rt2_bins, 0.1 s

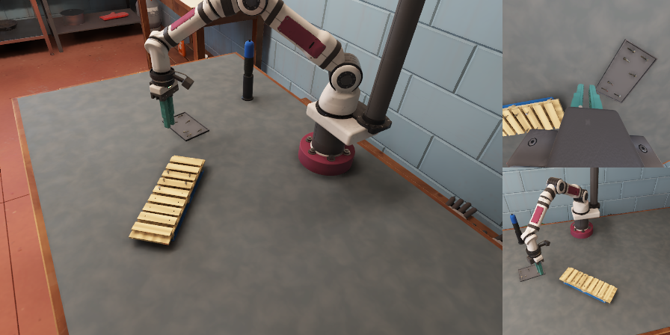R 390 -306 78, 0 1 -100, -85 -52 -1, 10. Camera 667 580 685, -42 -63 -66, -85 53 4

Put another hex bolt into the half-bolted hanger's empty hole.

0 115 116 127 128 129 171 223
